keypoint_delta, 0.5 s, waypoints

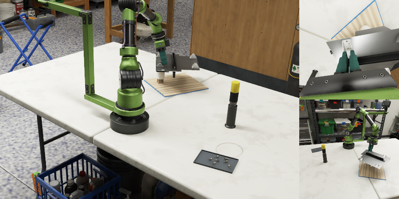R 95 703 1934, 26 97 -2, 3 2 100, 10. Camera 1618, 1 43 90, 100 -3 0

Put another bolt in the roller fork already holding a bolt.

R507486496500499498501499498
